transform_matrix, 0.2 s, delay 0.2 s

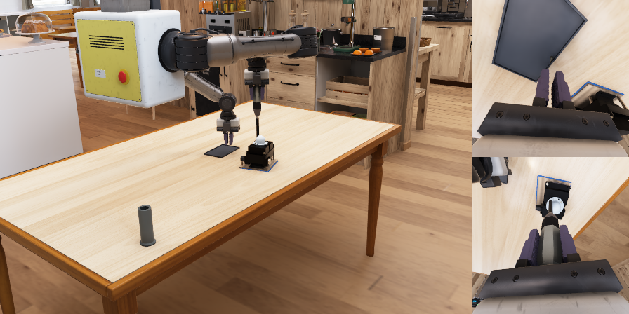R 526 -125 286, 2 1 -100, 57 -82 1, 30. L 549 43 59, -5 -2 -100, 45 -89 0, 9. Base. Camera -1072 -1215 733, 75 57 -34, 59 -80 -3
right matrix: 0.825 0.565 0.022 0.526 0.565 -0.825 0.008 -0.125 0.022 0.006 -1.000 0.286; gripper: 0.030
left matrix: 0.890 0.453 -0.048 0.549 0.452 -0.892 -0.024 0.043 -0.054 0.000 -0.999 0.059; gripper: 0.009
base: 0.000 0.000 0.000

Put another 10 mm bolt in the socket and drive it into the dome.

right matrix: 0.825 0.565 0.021 0.527 0.565 -0.825 0.007 -0.126 0.021 0.006 -1.000 0.285; gripper: 0.000
left gripper: 0.010
